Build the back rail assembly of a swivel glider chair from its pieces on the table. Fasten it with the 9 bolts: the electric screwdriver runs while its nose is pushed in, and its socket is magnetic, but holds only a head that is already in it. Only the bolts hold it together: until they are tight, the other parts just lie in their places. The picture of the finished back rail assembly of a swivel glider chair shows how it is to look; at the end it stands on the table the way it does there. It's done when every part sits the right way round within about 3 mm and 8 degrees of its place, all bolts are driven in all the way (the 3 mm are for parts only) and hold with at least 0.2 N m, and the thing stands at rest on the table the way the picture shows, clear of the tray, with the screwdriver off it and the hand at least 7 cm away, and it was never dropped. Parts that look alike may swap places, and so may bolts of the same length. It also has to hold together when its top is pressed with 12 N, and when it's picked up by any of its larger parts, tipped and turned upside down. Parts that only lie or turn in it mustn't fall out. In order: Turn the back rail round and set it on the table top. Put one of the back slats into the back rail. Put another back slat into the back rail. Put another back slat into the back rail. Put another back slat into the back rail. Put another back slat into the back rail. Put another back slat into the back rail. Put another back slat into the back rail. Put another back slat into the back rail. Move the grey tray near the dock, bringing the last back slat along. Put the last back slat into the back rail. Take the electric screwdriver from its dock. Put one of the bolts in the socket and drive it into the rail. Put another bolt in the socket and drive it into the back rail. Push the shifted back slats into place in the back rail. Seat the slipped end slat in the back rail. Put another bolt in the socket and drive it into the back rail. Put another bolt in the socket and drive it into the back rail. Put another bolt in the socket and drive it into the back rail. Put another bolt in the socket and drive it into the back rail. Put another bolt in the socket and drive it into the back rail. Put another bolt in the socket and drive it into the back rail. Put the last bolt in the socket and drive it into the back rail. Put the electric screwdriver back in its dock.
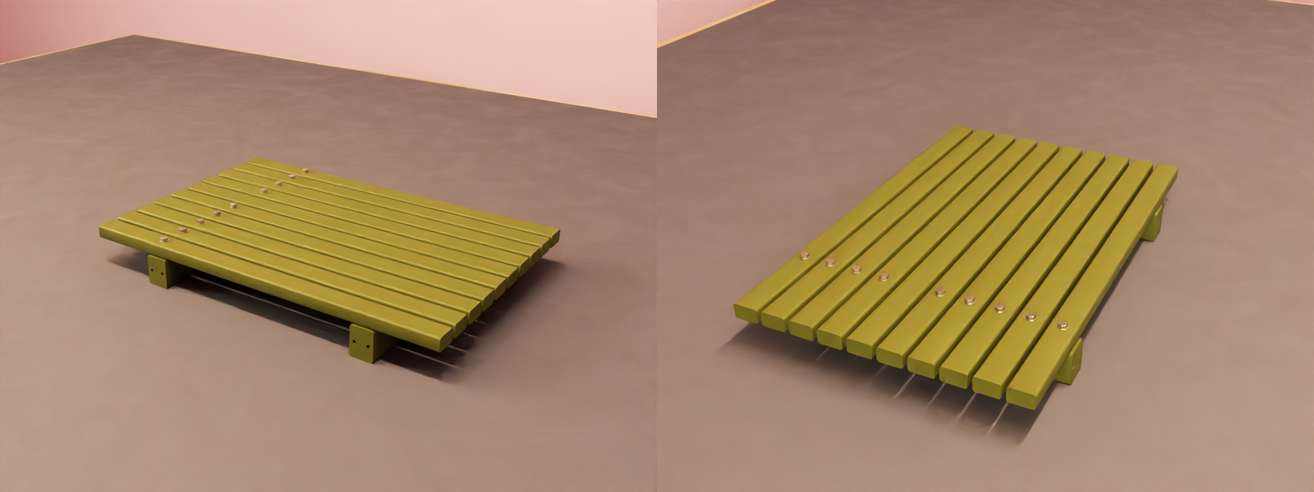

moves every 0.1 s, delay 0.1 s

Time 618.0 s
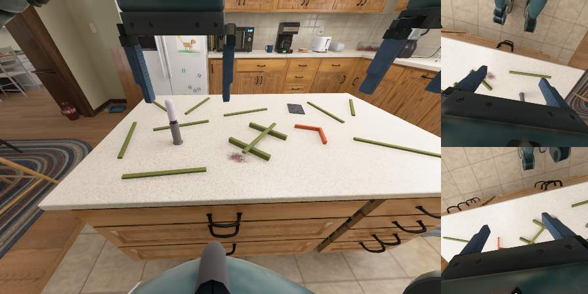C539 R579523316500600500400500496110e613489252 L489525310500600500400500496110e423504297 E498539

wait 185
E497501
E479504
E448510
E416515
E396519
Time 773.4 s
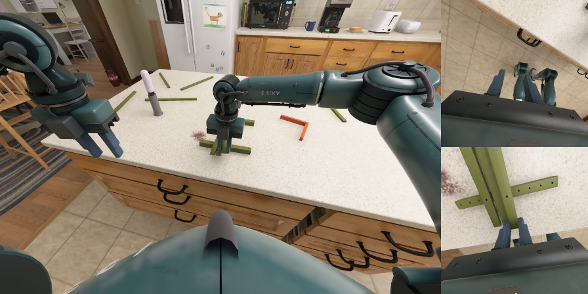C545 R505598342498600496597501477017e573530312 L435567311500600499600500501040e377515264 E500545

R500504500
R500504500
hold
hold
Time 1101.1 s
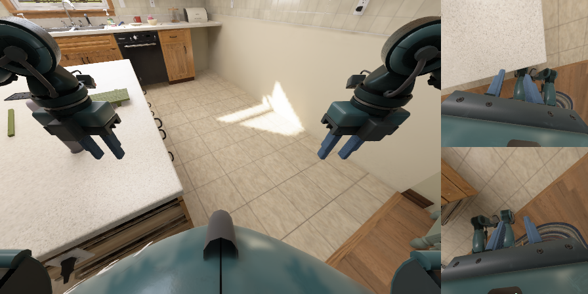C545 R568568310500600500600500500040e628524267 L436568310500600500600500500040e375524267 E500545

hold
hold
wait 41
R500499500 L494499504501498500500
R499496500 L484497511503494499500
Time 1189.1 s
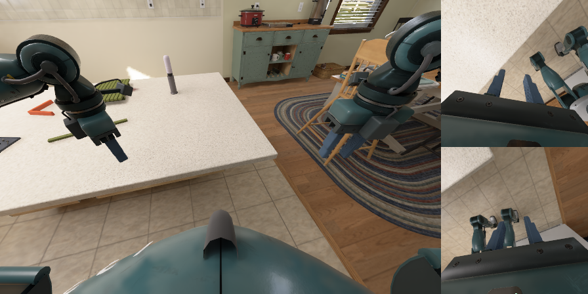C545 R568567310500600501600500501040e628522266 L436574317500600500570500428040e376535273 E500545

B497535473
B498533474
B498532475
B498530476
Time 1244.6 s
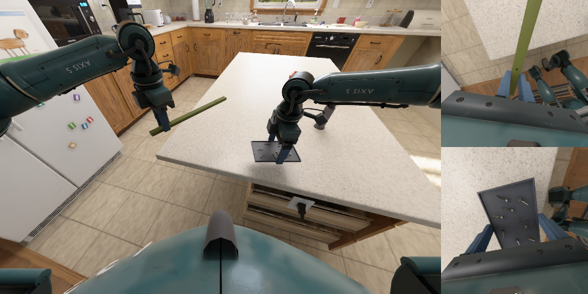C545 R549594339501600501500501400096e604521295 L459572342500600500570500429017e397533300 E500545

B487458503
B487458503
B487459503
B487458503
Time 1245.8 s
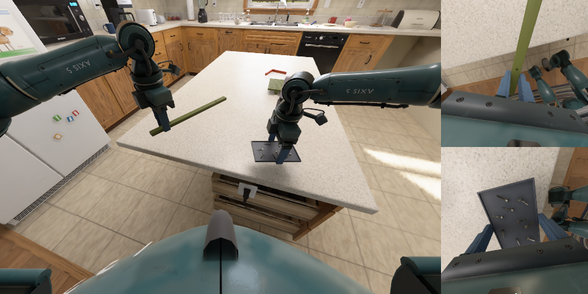C545 R549594339501600501500501400096e604521295 L459572342500600500570500429017e397533300 E500545

B488461503
B488462503
B488462503
B488463503
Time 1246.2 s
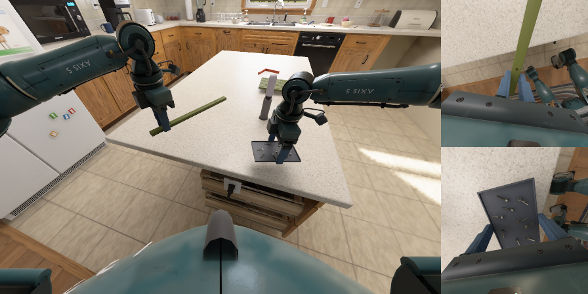C545 R549594339501600501500501400096e604521295 L459572342500600500570500429017e397533300 E500545

B489464503
B489465502
B489465502
B489466502
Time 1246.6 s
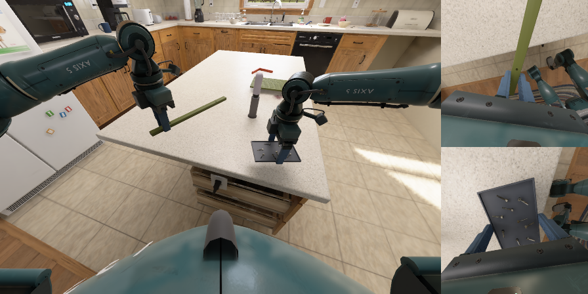C545 R549594339501600501500501400096e605521295 L459572342500600500570500429017e398533300 E500545

B490467503
B490468503
B490469502
B490470502
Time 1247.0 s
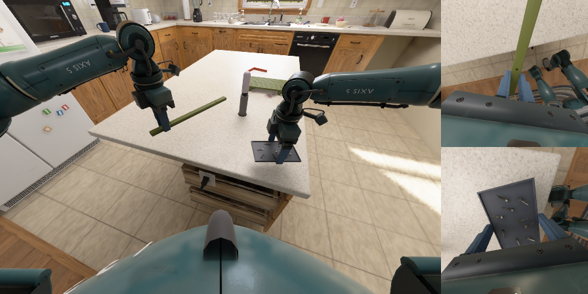C545 R549594339501600501500501400096e606521294 L459572342500600500570500429017e399533299 E500545

B491471502
B492473502
B492474502
B492475502
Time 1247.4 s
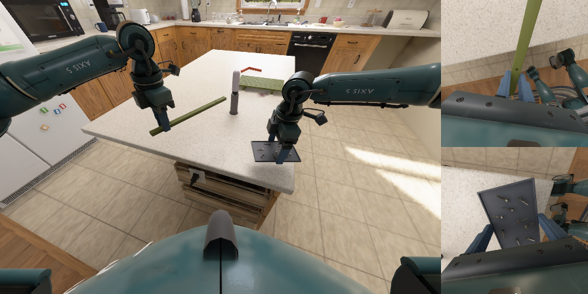C545 R549594339501600501500501400096e606521294 L459572342500600500570500429017e399533299 E500545

B492476502
B493478502
B494479502
B494481501
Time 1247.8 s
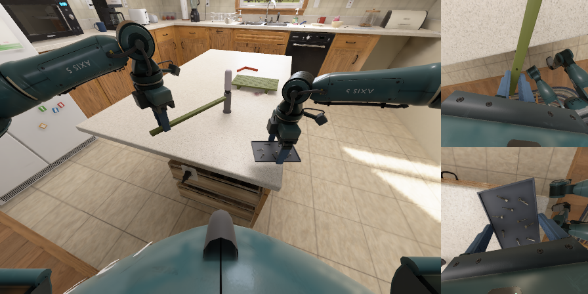C545 R549594339501600501500501400096e605521295 L459572342500600500570500429017e398533300 E500545

B494482501
B494483501
B495484501
B496486501
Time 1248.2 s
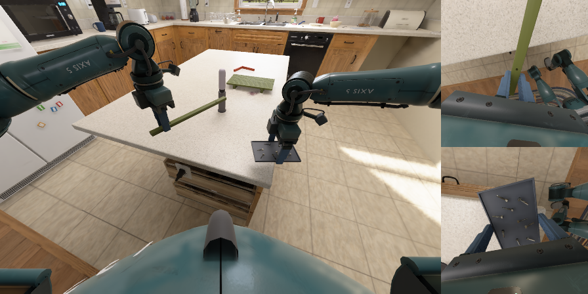C545 R549594339501600501500501400096e606521295 L459572342500600500570500429017e398533300 E500545

B496488501
B497489501
B497490501
B497492501
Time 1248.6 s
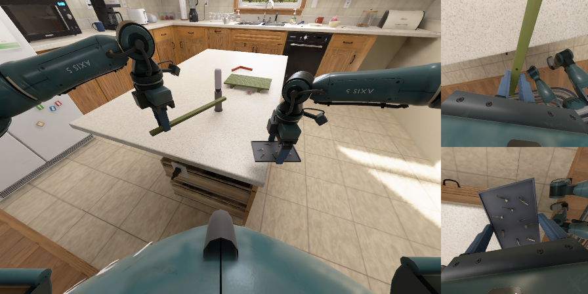C545 R549594339501600501500501400096e606521295 L459572342500600500570500429017e399533299 E500545

B498494500
B499495500
B499497500
hold
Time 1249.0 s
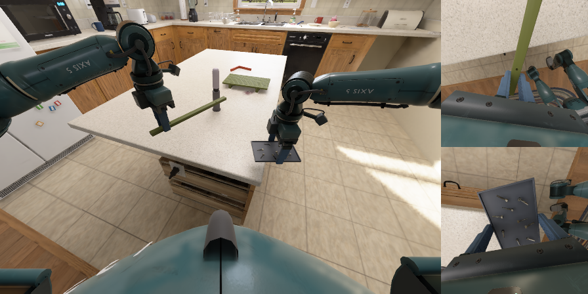C545 R549594339501600501500501400096e606521294 L459572342500600500570500429017e399533299 E500545

hold
hold
hold
hold
hold
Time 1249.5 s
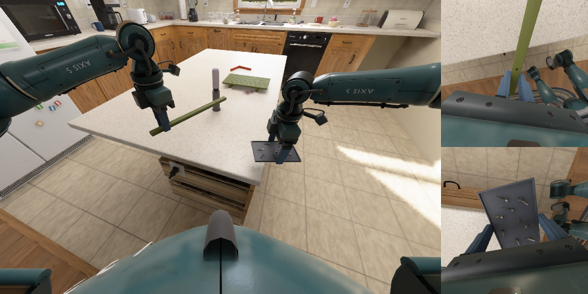C545 R549594339501600501500501400096e606521294 L459572342500600500570500429017e399533299 E500545

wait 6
B500499501
B499497503
B499495506
B498493509
B498490511
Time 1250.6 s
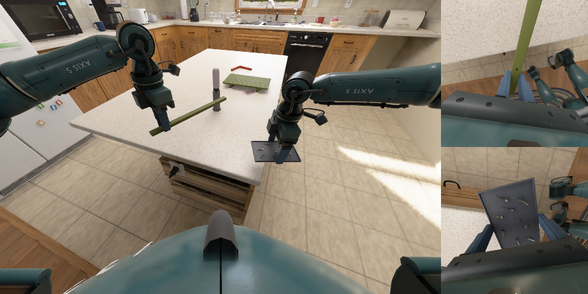C545 R549594339501600501500501400096e606521294 L459572342500600500570500429017e399533299 E500545

B498487514
B497485516
B496483519
B496482522
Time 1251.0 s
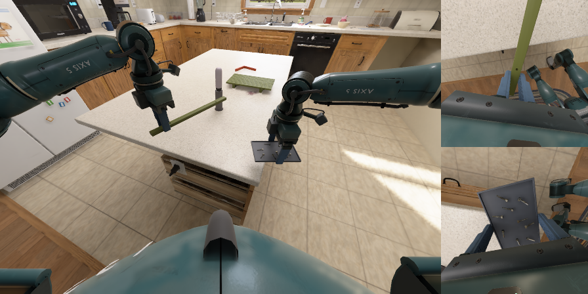C545 R549594339501600501500501400096e606521294 L459572342500600500570500429017e399533299 E500545

B496479524
B496477526
B495475528
B495473530
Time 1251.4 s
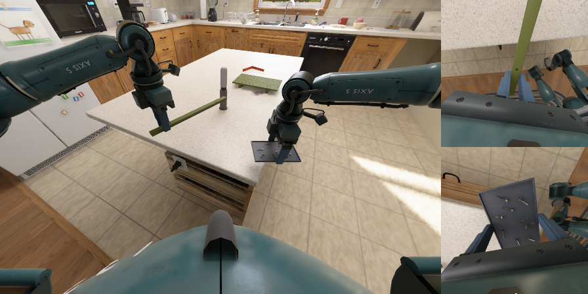C545 R549594339501600501500501400096e607521294 L459572342500600500570500429017e399533299 E500545

B495471533
B494470535
B494469536
B494467537
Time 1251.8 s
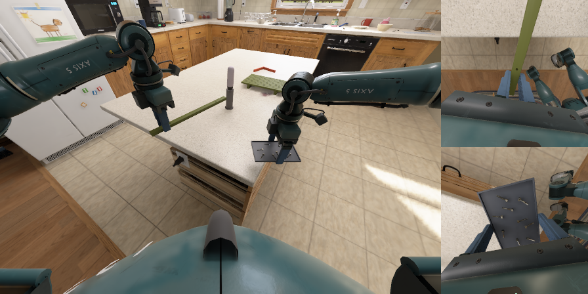C545 R549594339501600501500501400096e607521295 L459572342500600500570500429017e400533297 E500545

B494465539
B493464541
B493463542
B493462543
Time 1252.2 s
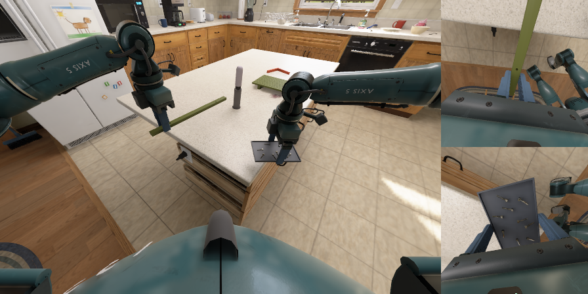C545 R549594339501600501500501400096e607521296 L459572342500600500570500429017e400533297 E500545

B493461545
B493461545
B493460545
B493459546
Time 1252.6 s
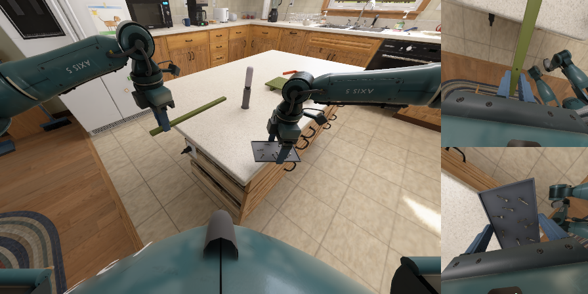C545 R549594339501600501500501400096e608521296 L459572342500600500570500429017e400533297 E500545

B493459547
B493459547
B493459547
B492458547
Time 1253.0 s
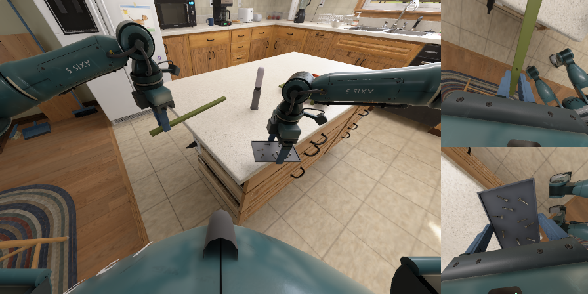C545 R549594339501600501500501400096e606521294 L459572342500600500570500429017e399533299 E500545

B492459546
B493459546
B493460545
B493460545
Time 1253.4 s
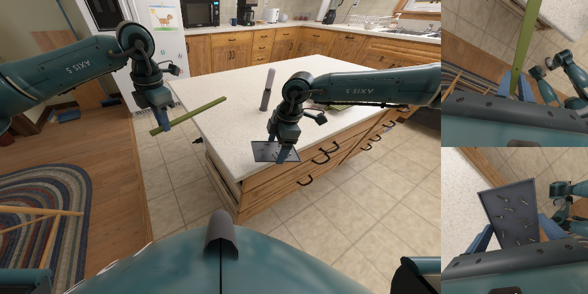C545 R549594339501600501500501400096e607521296 L459572342500600500570500429017e400533297 E500545

B493462544
B493463543
B493464542
B494464540
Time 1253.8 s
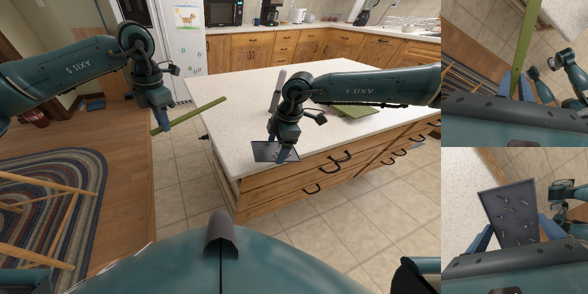C545 R549594339501600501500501400096e607521296 L459572342500600500570500429017e400533297 E500545

B494465539
B494467537
B494469536
B494471534
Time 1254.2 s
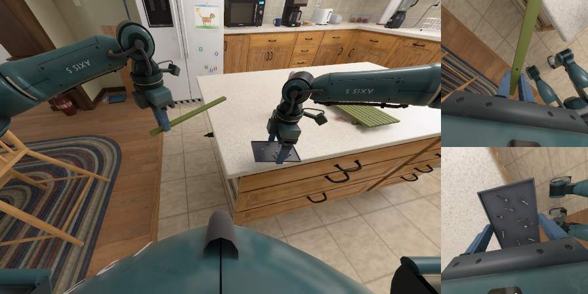C545 R549594339501600501500501400096e606521294 L459572342500600500570500429017e399533299 E500545

B495472532
B495474529
B495476527
B495478525
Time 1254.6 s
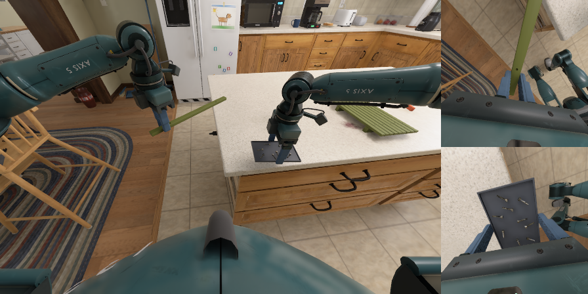C545 R549594339501600501500501400096e607521295 L459572342500600500570500429017e400533298 E500545

B496480523
B497482521
B497484518
B497486516
